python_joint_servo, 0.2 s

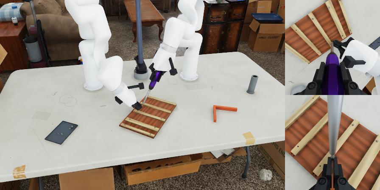R joints 8 7 13 142 67 37 -127, 431 -99 76, 0 61 -79, 100 0 0, 2. L joints 21 -4 15 123 24 50 43, 433 -2 246, 2 -37 -93, 36 -87 35, 27. Camera 1471 -266 861, -81 15 -56, 18 98 0
right.servo_j([0.141, 0.126, 0.222, 2.474, 1.170, 0.638, -2.221])
right.gripper.move(0.002)
left.servo_j([0.360, -0.071, 0.257, 2.149, 0.414, 0.868, 0.748])
left.gripper.move(0.027)

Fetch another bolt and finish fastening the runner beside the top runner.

left.servo_j([0.362, -0.064, 0.259, 2.152, 0.417, 0.856, 0.747])
left.gripper.move(0.002)
